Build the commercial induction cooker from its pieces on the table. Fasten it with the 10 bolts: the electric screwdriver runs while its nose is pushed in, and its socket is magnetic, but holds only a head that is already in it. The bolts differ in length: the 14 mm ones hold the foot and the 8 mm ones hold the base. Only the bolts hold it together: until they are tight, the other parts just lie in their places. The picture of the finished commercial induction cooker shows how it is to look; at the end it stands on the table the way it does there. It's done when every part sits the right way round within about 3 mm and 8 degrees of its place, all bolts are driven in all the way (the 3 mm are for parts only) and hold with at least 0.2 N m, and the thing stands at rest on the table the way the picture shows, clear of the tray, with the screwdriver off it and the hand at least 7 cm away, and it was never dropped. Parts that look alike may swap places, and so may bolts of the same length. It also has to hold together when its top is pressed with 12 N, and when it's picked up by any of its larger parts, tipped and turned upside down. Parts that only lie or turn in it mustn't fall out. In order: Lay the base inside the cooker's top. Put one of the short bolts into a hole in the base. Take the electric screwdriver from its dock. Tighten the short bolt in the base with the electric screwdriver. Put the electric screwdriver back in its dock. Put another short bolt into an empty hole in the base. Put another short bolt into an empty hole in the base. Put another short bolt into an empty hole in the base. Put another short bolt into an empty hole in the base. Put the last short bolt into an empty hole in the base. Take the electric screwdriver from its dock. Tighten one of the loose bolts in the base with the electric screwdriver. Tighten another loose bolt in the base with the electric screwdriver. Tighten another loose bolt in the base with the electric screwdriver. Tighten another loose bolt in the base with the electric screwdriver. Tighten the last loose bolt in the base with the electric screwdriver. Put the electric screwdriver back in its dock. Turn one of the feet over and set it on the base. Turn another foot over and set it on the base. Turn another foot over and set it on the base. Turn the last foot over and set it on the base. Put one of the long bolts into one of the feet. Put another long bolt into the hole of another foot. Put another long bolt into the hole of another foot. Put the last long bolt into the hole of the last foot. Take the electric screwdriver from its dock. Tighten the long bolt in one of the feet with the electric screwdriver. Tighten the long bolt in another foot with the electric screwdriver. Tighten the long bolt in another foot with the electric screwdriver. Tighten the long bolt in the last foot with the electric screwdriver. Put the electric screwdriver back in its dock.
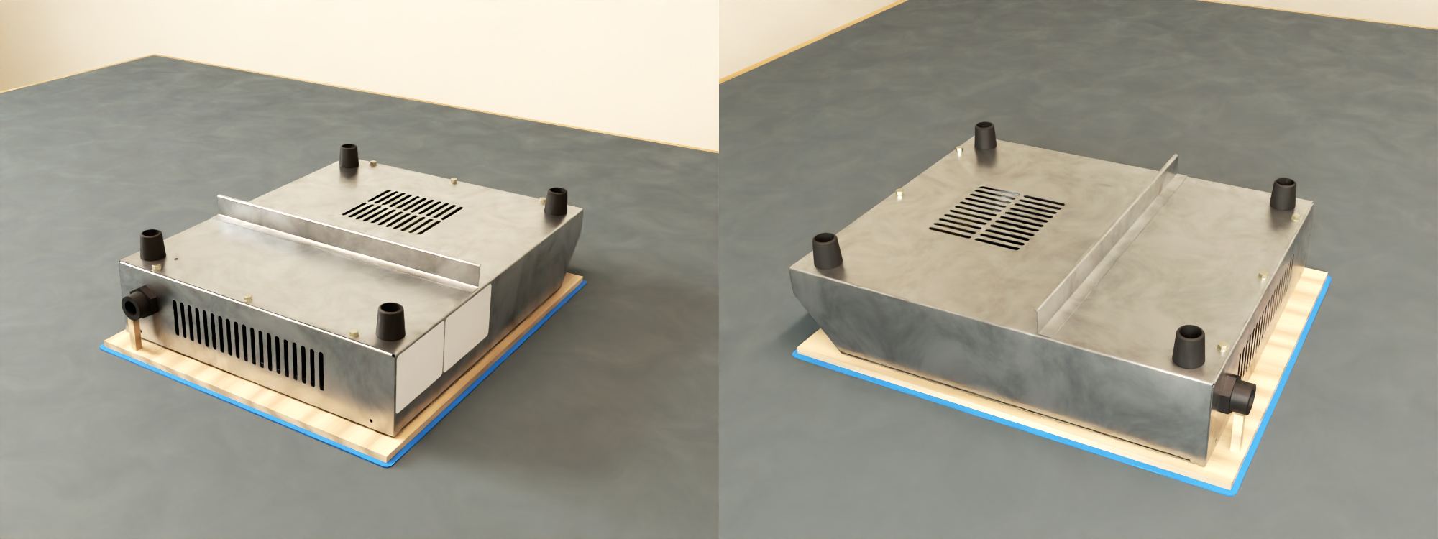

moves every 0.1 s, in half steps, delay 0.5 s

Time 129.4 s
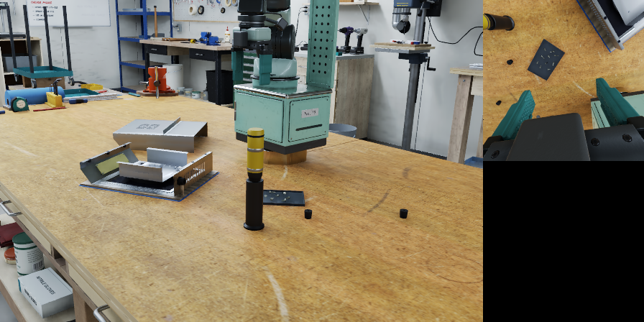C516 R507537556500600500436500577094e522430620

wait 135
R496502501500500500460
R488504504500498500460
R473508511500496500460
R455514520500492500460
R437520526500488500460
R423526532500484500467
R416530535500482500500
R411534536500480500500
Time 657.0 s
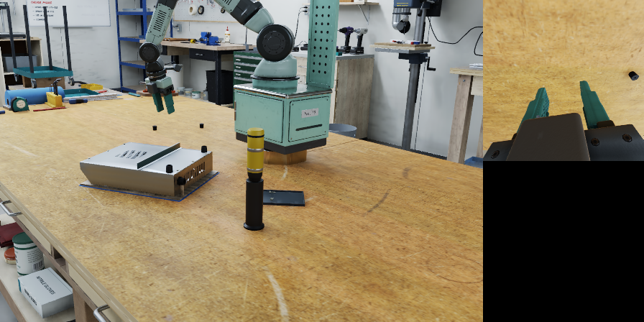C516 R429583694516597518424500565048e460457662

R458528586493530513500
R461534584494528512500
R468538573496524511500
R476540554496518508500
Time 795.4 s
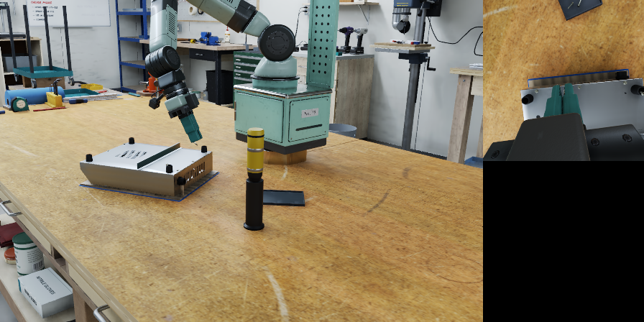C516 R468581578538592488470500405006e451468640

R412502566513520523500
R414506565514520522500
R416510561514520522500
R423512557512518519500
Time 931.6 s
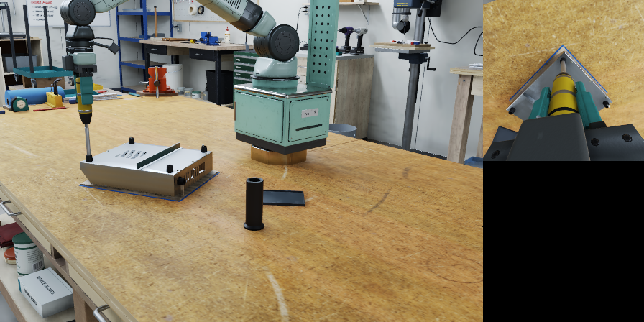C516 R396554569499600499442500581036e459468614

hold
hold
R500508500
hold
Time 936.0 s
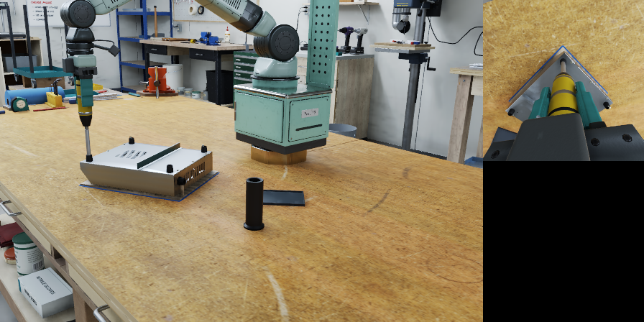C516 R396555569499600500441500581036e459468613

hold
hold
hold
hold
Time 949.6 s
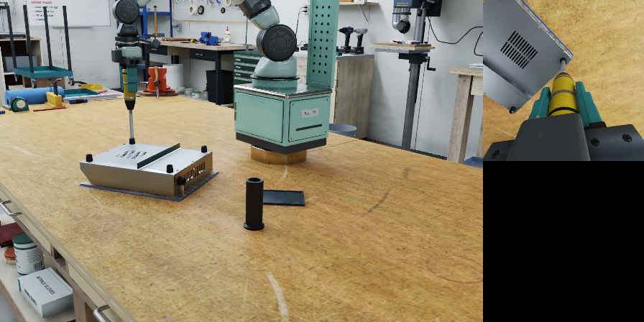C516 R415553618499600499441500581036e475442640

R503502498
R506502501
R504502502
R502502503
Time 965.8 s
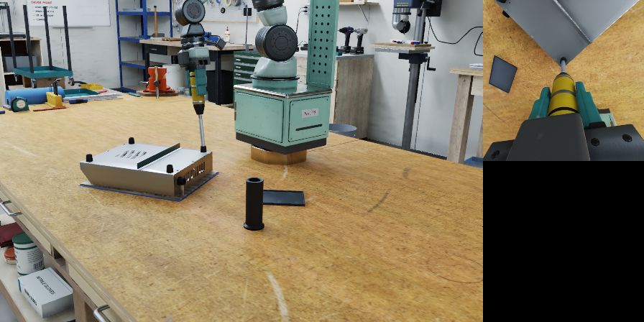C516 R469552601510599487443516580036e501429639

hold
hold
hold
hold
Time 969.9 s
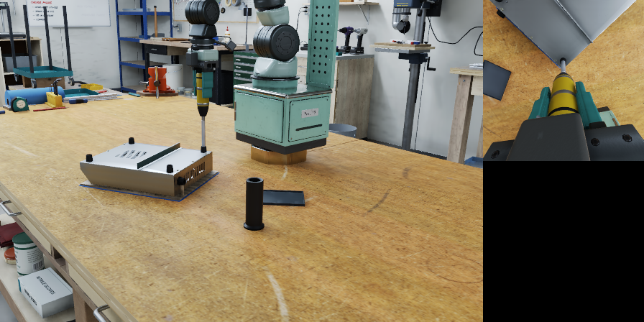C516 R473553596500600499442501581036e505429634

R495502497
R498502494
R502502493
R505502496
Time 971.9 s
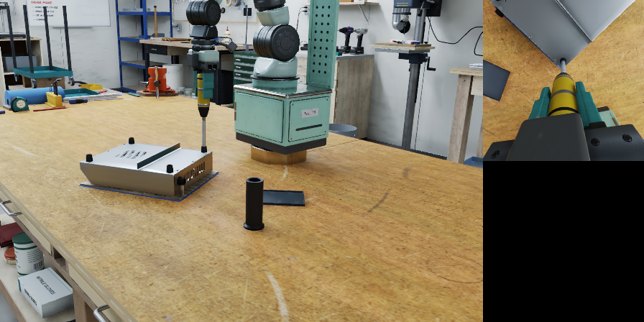C516 R474553596499600500442500581036e505429633

hold
hold
R501506502
hold
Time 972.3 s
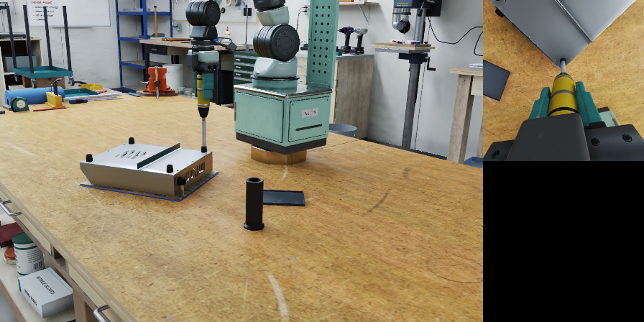C516 R474554596499600499442500581036e505429633

R501506502
hold
R500506500
hold
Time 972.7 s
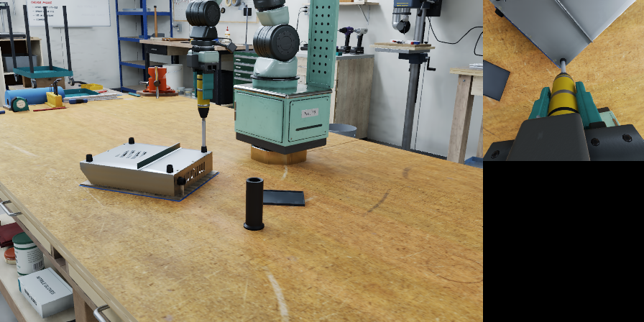C516 R474554596499600499442500581036e505429633

R500506500
hold
hold
hold
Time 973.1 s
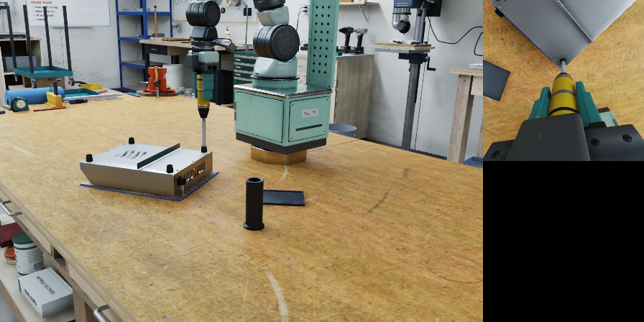C516 R474554596499600499442500581036e505429633

R501506502
hold
R501506502
hold
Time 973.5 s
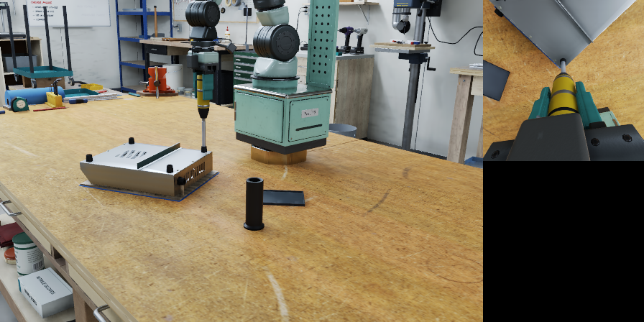C516 R474554596500600499442500581036e504429633

hold
R500506500
hold
hold
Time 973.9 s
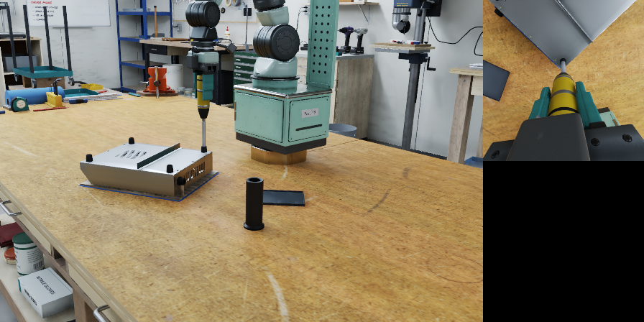C516 R474554596499600499442500581036e504429633

R501506502
hold
R501508502
hold
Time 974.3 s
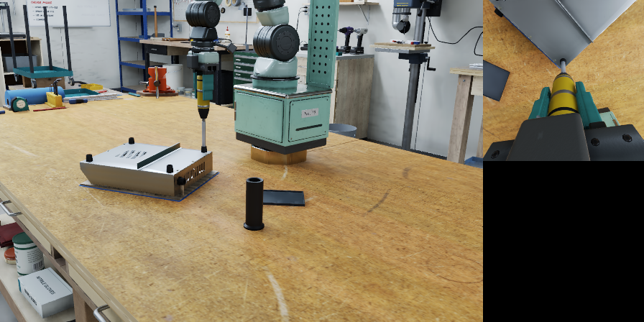C516 R474554596499600499442500581036e504429633

R500506500
hold
hold
hold
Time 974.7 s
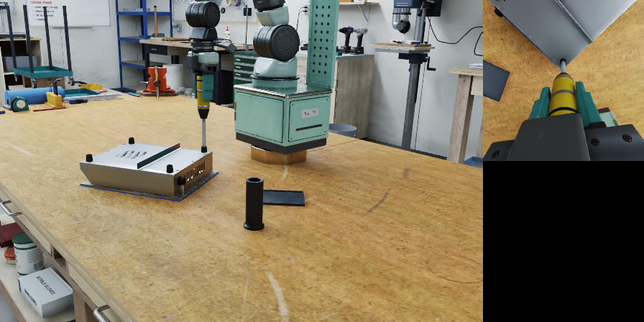C516 R474555596499600499442500581036e504429633

hold
hold
R501506502
hold
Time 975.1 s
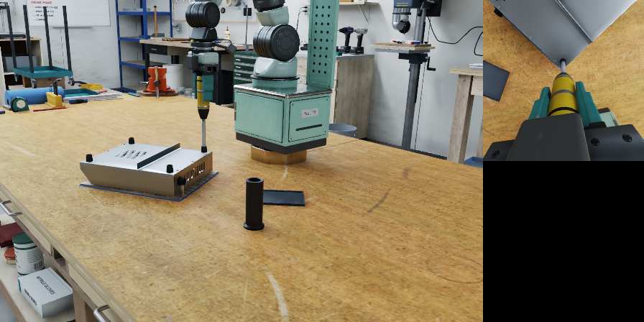C516 R474555596500600499442500581036e504429633

hold
R500506500
hold
hold
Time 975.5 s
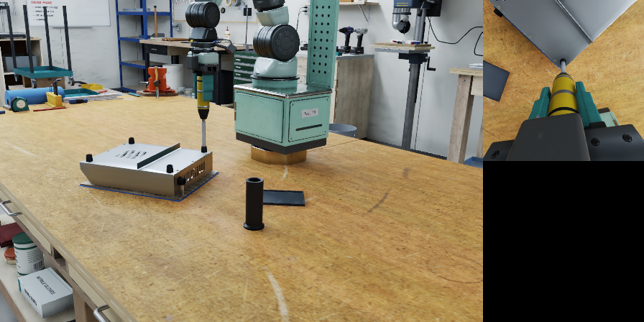C516 R474555596500600499442500581036e504429633

R501508502
hold
hold
R500498500
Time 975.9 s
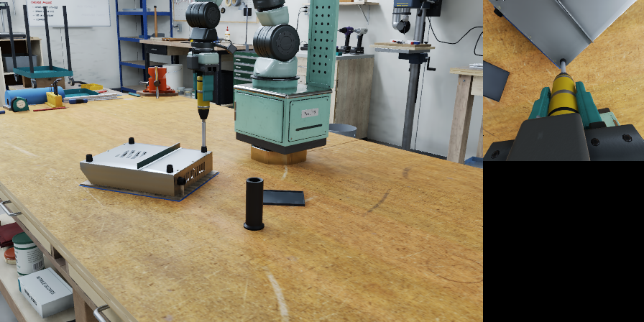C516 R474555596499600499442500581036e504429633

hold
hold
hold
hold
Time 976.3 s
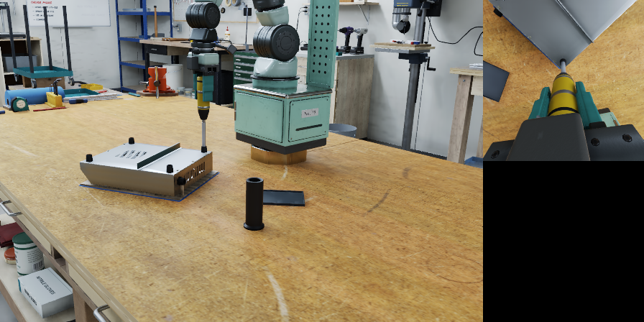C516 R474555596499600499442500581036e504430632

hold
hold
hold
hold
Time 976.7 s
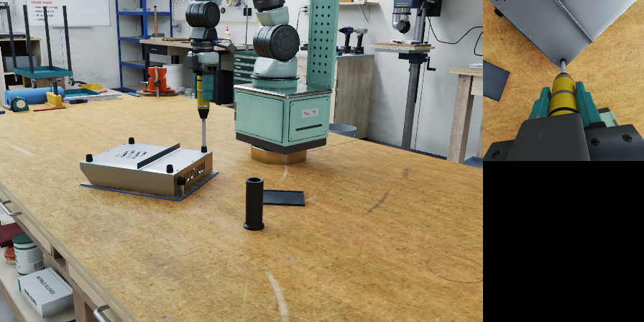C516 R474555596499600499442500581036e504429633

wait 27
R501498502
R501492502
R501480502
R503466498
R511456471500496500500
R522456440500490500500
R532462414500488500500
R537474405500486500500
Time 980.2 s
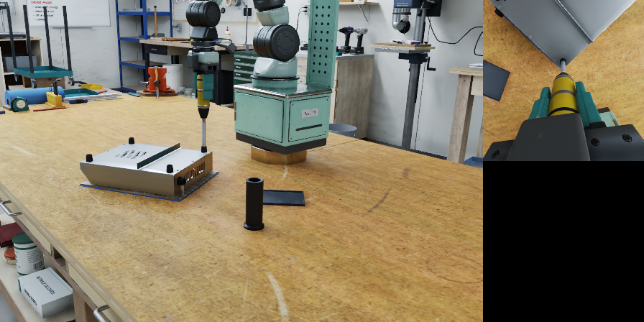C516 R474553596499600499442500581036e506429634

R538482402500484500500
R536486403500484500500
R535488402498484501500
R536488403497484500500
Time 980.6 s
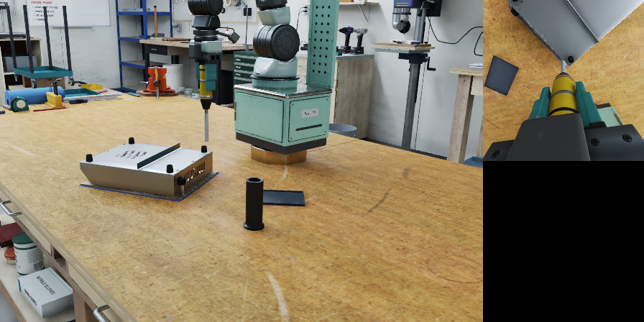C516 R477546588500600500438500579036e510428635

R538488402499484498500
R537490408500484500500
R539494406500484500500
R536496406498484501500
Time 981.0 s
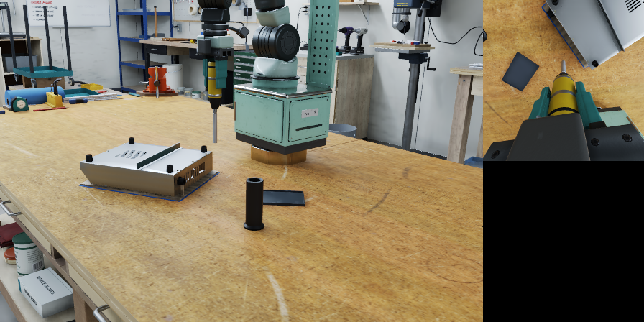C516 R485542568500600500430499572036e508430627

R535498405497484500500
R536500403499484498500
R536500400500484500500
R533500403498484501500
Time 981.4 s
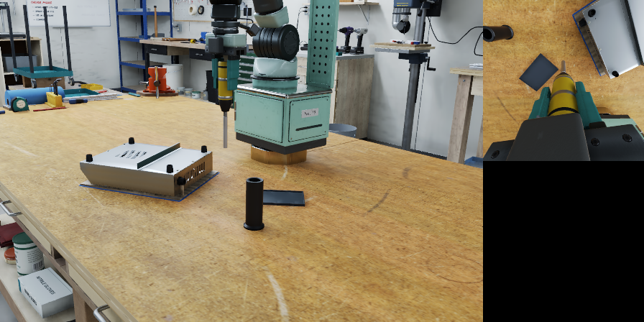C516 R492540548499600500422500563036e505434616

R531500407498486501500
R531502413500486500500
R528502425499488498500
R522504440499492498500
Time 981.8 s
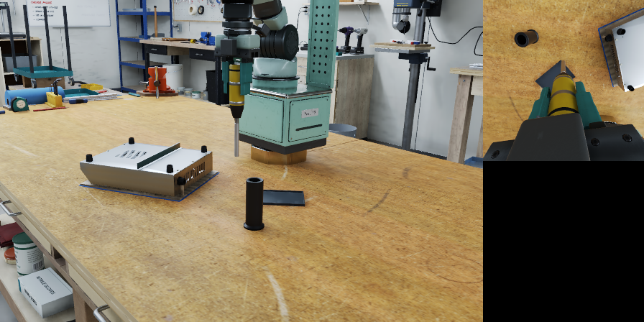C516 R500540528500600500415500553036e503442602

R515504461498496501500
R510506474
R506502488500498500500
hold
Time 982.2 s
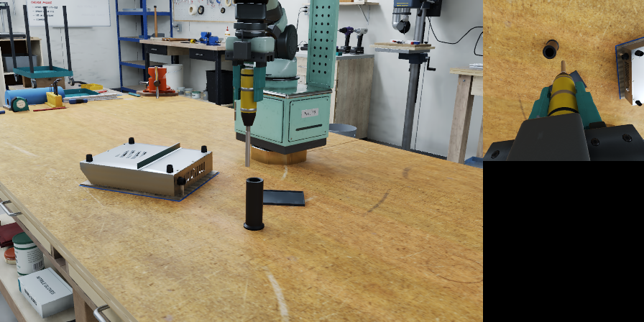C516 R506541509500600500410500544036e504453588

R500498500
hold
hold
hold
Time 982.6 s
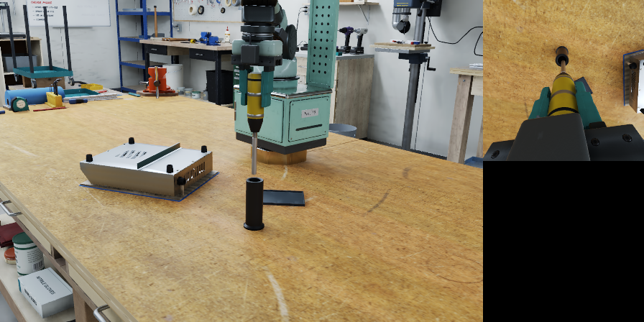C516 R509542502499600499409500542036e507460580

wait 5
R500500500
R502506499
R502516499
R502530499
R500546500e490518490
R502556499
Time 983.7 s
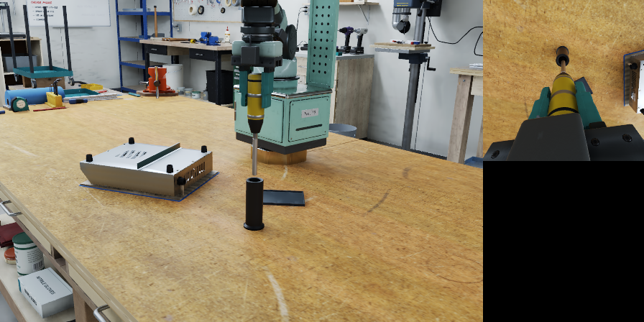C516 R509542501500600500409500541036e506460580

R500562500
R500560500
R498554501
R500546500
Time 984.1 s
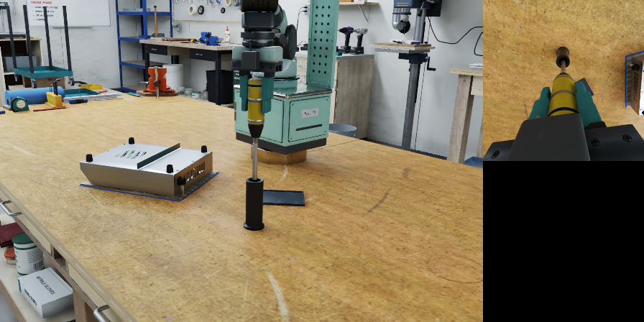C516 R510546501500600500409500541036e506462579

R500536500
R502524499
R502514499
hold
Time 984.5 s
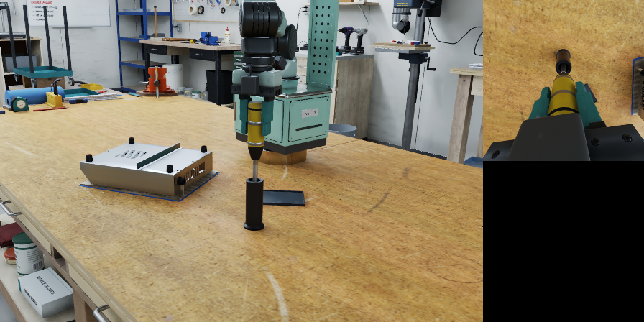C516 R510559501500600500409500541036e505467576

R500500500
hold
hold
hold
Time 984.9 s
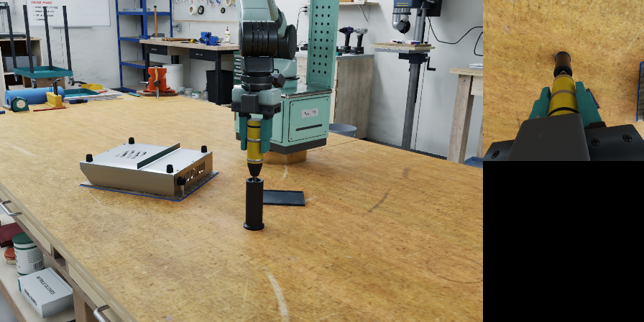C516 R510567501500600500409500541036e504470573

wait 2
R500502500
R500506503
R500508503
R500508500
R500508500
R500508500
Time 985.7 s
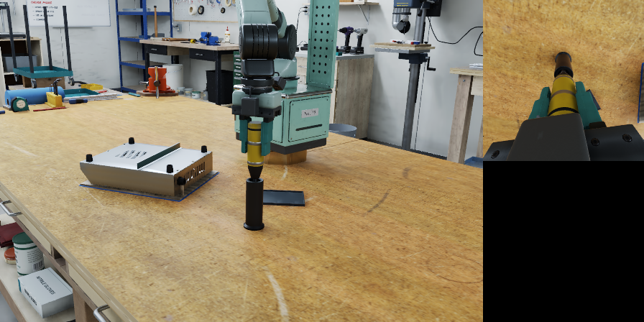C516 R510568501500600500409500541036e505471573

R500506500
R500504500
R500504500500500500500
hold
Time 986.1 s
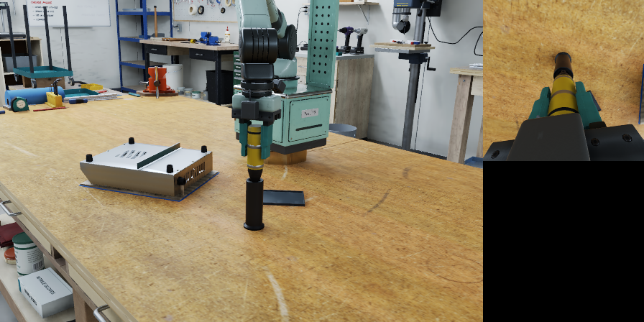C516 R510570501500600500409500541036e504472573

R500498500
hold
hold
hold
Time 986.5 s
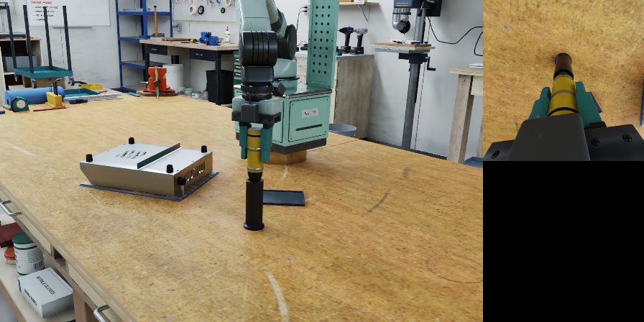C516 R510571501500600499409500541036e504472572

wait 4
R500500500500500500524
hold
hold
hold
R501500502
hold
hold
R500496500
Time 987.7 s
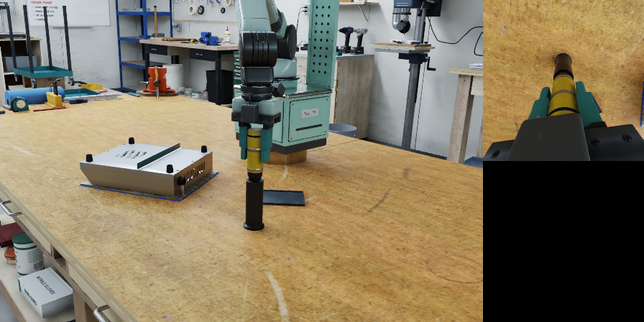C516 R510572501500600499409500541044e504473572

R500490500
R499478498
R499464498
R499446498
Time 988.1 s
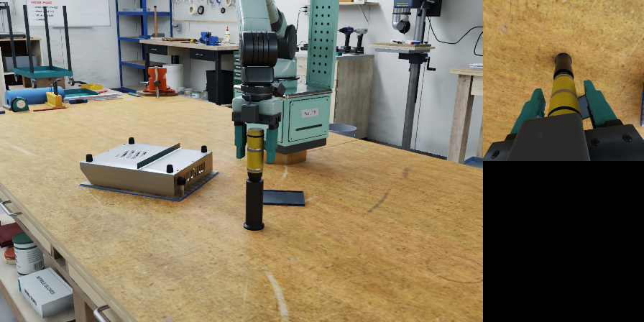C516 R510572501500600499409500541060e504472572

R502436499
R500428497
R502432499
R502438499
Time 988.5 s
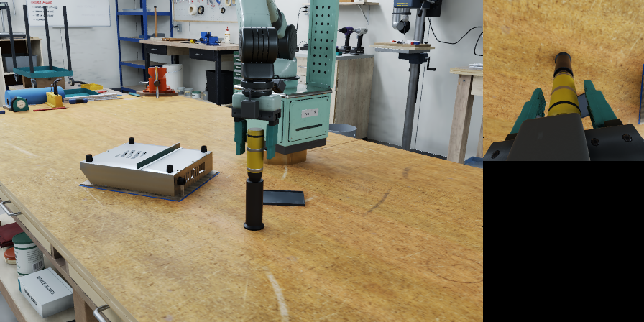C516 R510568501500600499409500541060e505471573

R502446499
R500462500
R500476503
R500488500
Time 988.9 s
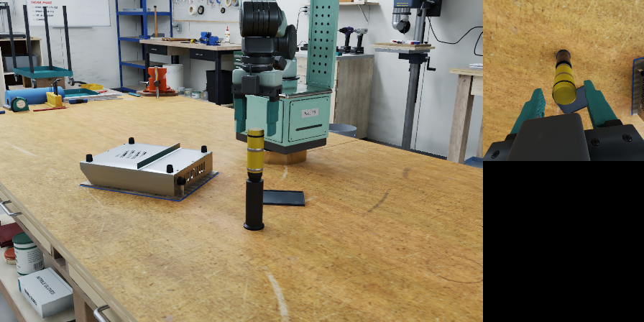C516 R510555501500600499409500541060e505466576

hold
hold
hold
hold
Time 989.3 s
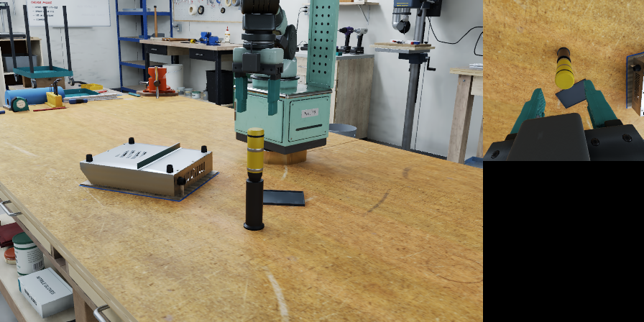C516 R510545501500600499409500541060e506462579

hold
hold
hold
hold
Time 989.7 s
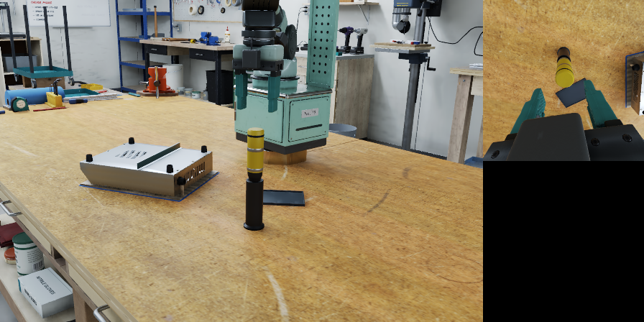C516 R510544501500600499409500541060e507461579

hold
hold
hold
hold
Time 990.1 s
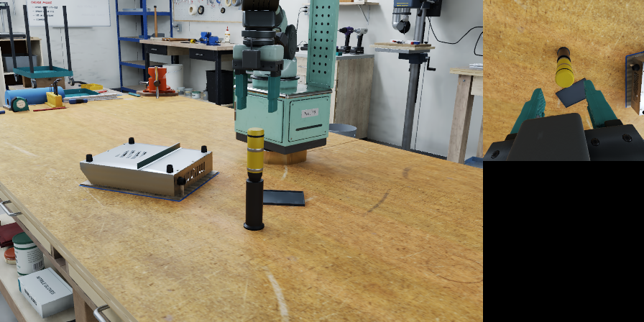C516 R510544501500600499409500541060e507461579

hold
hold
hold
hold
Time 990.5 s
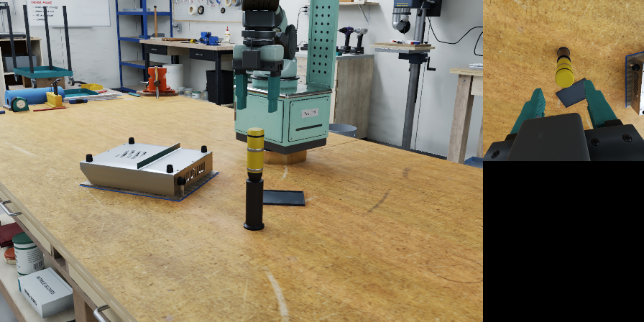C516 R510544501500600499409500541060e507461579

done
